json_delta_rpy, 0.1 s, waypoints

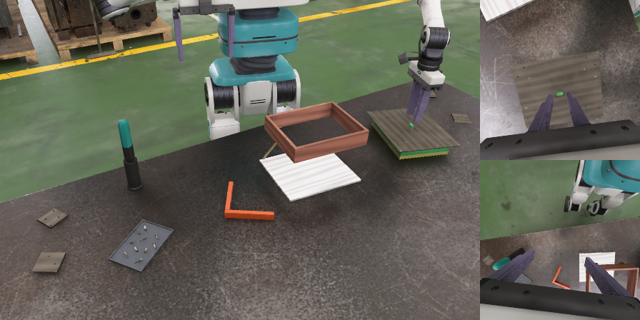R 373 -233 340, 0 0 -100, 0 100 0, 128. L 435 440 97, -1 0 -100, -100 5 1, 36. Base. Camera 1500 -374 802, -79 17 -59, 21 98 0

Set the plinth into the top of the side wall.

{"right": {"position": {"x": -0.2, "y": -0.8, "z": 0.0}}, "left": {"position": {"x": -0.3, "y": -0.1, "z": -36.5}, "rotation": {"roll": 0.5, "pitch": -0.1, "yaw": 0.5}}}
